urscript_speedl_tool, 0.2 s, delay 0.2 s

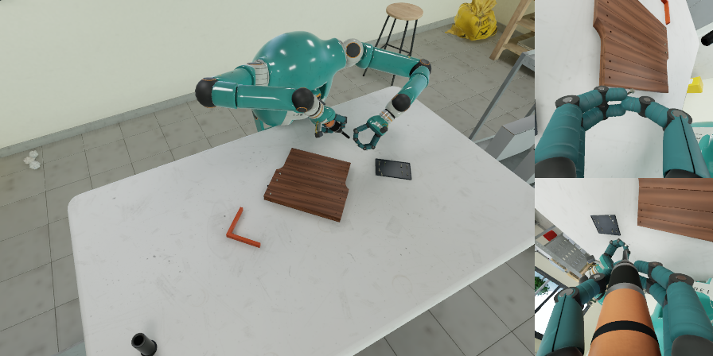R 239 791 901, 59 74 31, -80 50 34, 26, tips 0 -22 145, 12 21 146, -12 20 146. L 361 961 974, -66 67 -33, -75 -58 33, 0, tips 0 5 128, 12 -4 130, -12 -4 129. Base. Camera 1065, -1 77 64, 100 1 0

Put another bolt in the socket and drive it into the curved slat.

speedl(in_tool([-0.006, 0.006, 0.078, -0.01, 0.01, -0.43]), a=5) # right
rq_move(234) # right
set_thumb([0.000, 0.000, 0.000]) # right
set_index([0.000, 0.000, 0.000]) # right
set_middle([0.000, 0.000, 0.000]) # right
speedl(in_tool([0.000, 0.000, 0.000, 0.00, 0.00, 0.00]), a=5) # left
rq_move(255) # left
set_thumb([0.000, 0.000, 0.000]) # left
set_index([0.000, 0.000, 0.000]) # left
set_middle([0.000, 0.000, 0.000]) # left
set_base([0.000, 0.000, 0.00])
